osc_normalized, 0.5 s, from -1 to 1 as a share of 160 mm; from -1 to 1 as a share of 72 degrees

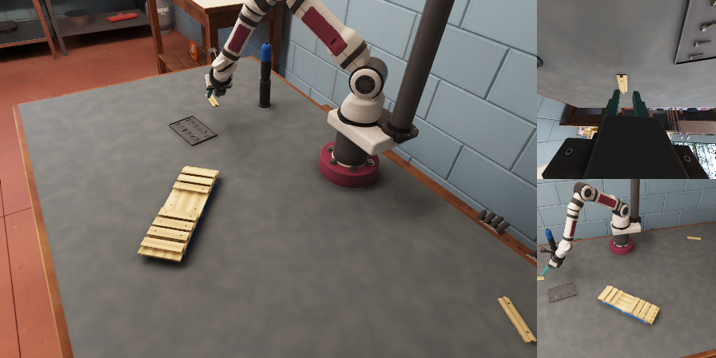R 200 -490 62, -13 -67 -73, 98 -21 3, 22. Camera 667 580 685, -42 -63 -66, -85 53 4

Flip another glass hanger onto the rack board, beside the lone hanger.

[-0.063, -0.120, -0.157, -0.011, 0.022, 0.059, 0.44]
